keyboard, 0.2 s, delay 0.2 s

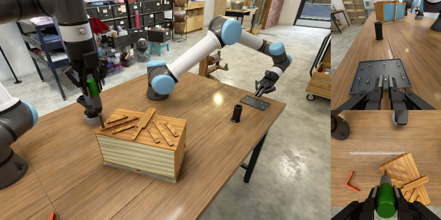R -240 271 530, 0 100 1, 69 -1 72, 31. L 554 576 995, -67 53 -53, -62 0 79, 10. Camera 619, -1 57 82, 100 3 0

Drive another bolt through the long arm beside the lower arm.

R> s1 x10
